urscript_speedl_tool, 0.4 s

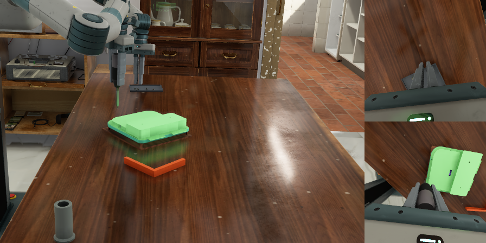R -209 482 1777, -1 100 2, 66 2 -75, 35. L -168 603 2217, -1 98 -20, -99 2 16, 9. Base. Camera 654, 1 33 94, 100 -4 0

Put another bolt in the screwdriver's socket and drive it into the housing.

speedl(in_tool([0.003, 0.003, 0.030, 0.00, 0.00, 0.00]), a=5) # right
rq_move(205) # right
speedl(in_tool([-0.077, 0.022, 0.020, -0.02, -0.26, 0.04]), a=5) # left
rq_move(236) # left
set_base([0.000, 0.000, 0.000])
